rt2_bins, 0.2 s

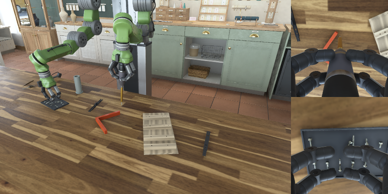R 533 -186 27, -9 1 -100, 21 98 0, 10, tips 18 -13 130, 18 13 131, -18 13 131, -18 -13 131. L 493 275 214, -4 -12 -99, -1 99 -12, 12, tips 19 15 129, 18 -14 129, -18 -12 130, -18 14 130. Base. Camera 1277 778 589, -80 -39 -46, -43 90 -1

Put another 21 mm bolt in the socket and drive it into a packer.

0 128 128 128 128 128 128 234 128 128 128 128 128 128 128 128 128 128 128 128 123 159 124 135 124 122 255 128 128 128 128 128 128 128 128 128 128 128 128 128 128 128
